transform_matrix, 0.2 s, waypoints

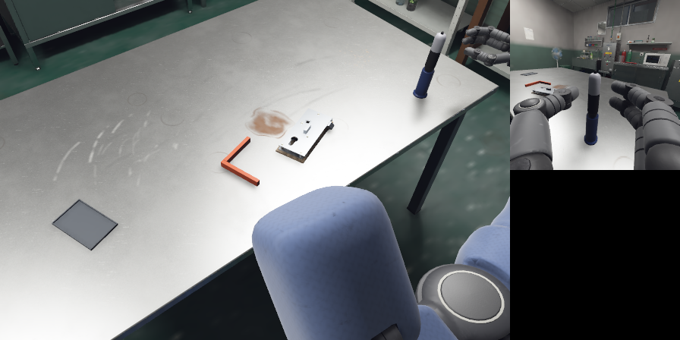R 727 -974 215, 69 72 1, 72 -69 1, 54, tips 0 -39 176, 15 37 178, -15 37 178. Base. Camera -23 142 997, 58 -30 -76, -46 -89 0
matrix: -0.012 0.724 0.690 0.727 -0.003 -0.690 0.724 -0.974 1.000 0.007 0.010 0.215; gripper: 0.054; thumb: 0.000 -0.039 0.176; index: 0.015 0.037 0.178; middle: -0.015 0.037 0.178
base: 0.000 0.000 0.000

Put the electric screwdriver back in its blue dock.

matrix: -0.013 0.723 0.691 0.726 -0.005 -0.691 0.723 -0.975 1.000 0.007 0.013 0.217; middle: -0.015 0.038 0.178
